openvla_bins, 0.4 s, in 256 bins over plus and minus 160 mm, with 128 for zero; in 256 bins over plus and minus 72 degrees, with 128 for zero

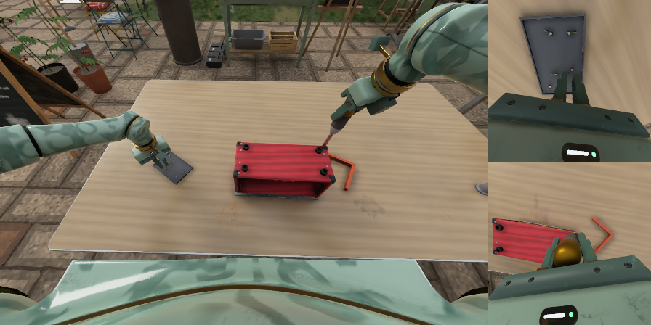R 265 -129 437, -11 23 97, 94 -28 17, 34. L -329 6 661, 0 54 84, -79 52 -33, 11. Base. Head 0 57. Camera 591, 0 -54 -84

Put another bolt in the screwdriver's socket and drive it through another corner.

128 128 128 128 128 128 55 128 128 128 128 128 128 26 128 128 128 128 128
